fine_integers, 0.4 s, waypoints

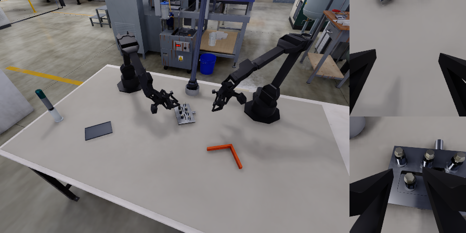R 230 -33 69, -53 57 -63, 75 67 -2, 30. L 238 192 113, 1 -32 -95, -100 0 -1, 66. Camera 967 231 738, -66 -25 -71, -34 94 -2
22965,-3336,6934,-9442,-20799,-4271,3049,23808,19236,11337,20537,-20481,3405,6600

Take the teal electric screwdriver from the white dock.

27287,-15847,11594,-14677,-19181,-5684,6244,23806,19236,11335,20541,-20476,3403,6600
